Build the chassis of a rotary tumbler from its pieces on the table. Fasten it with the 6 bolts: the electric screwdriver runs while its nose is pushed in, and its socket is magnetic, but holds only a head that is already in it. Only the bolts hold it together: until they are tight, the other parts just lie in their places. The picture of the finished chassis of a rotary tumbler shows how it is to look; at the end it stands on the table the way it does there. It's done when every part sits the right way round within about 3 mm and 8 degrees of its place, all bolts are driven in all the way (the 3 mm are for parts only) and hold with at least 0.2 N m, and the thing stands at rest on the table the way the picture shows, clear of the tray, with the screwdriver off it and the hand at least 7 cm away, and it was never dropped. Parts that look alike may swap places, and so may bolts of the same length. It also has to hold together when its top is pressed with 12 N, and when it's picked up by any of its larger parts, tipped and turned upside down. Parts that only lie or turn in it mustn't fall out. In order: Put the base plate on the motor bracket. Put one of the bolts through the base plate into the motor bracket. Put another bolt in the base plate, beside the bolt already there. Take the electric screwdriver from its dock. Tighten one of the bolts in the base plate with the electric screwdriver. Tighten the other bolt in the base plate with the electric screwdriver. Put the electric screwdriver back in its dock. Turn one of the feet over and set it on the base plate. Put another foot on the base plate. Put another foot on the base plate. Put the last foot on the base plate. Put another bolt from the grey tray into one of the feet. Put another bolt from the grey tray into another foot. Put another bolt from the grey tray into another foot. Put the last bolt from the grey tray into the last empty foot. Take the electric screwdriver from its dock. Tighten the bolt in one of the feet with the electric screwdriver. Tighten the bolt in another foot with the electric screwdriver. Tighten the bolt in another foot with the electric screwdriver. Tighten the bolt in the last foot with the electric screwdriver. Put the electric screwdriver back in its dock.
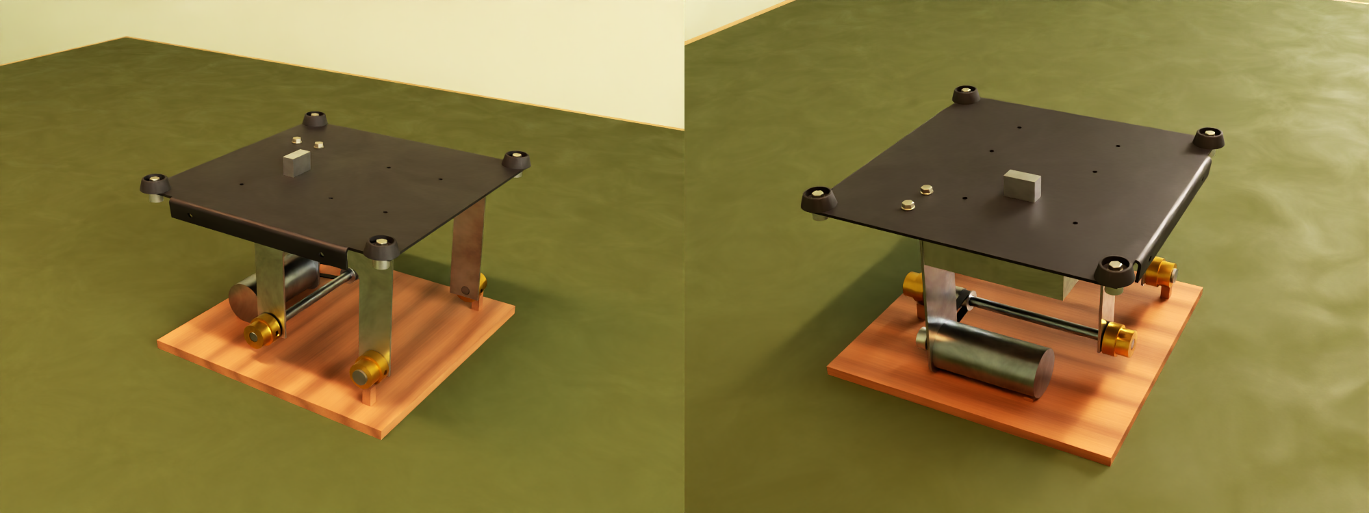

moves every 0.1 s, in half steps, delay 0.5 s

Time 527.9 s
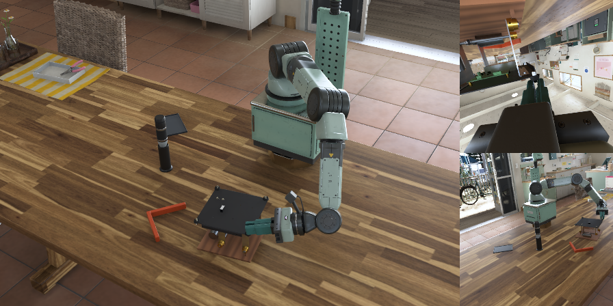C536 R500787551402518510490500401006e561718601

R507480498
R511470497500500500511
R515474498
R517486499
R511494499
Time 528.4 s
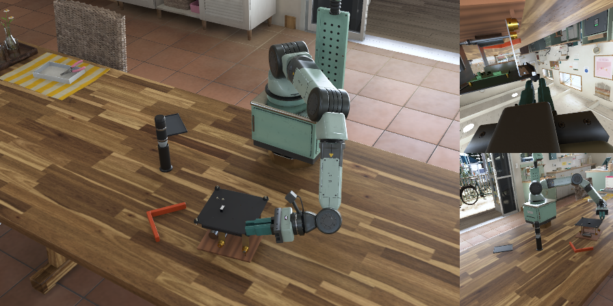C536 R500787551402518510490500401011e561718601

hold
hold
hold
hold
hold
